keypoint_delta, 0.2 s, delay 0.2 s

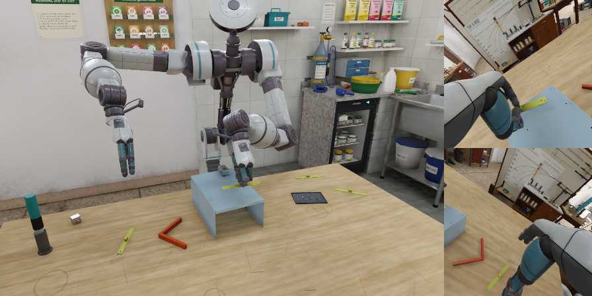R -344 443 988, 0 100 0, 33 0 -94, 119, tips 21 -13 152, 30 130 154, 6 130 154. L 72 557 1025, 1 100 -6, -31 6 95, 0, tips 24 -46 132, 27 -69 135, 9 -56 78. Base. Camera 752, 0 37 93, 100 1 0

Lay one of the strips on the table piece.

R500500500500500500500500500i500500500m500500500 L464523459504499491511498494t501494497i501506497m500501501
